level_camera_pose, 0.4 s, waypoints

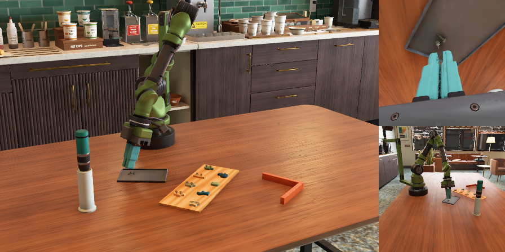R -191 565 1408, -26 94 -22, 65 0 -76, 6. Camera 605, 0 30 95, 100 0 0
R452641602474594478565500424006

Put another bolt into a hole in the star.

R450646601475594478565500424008
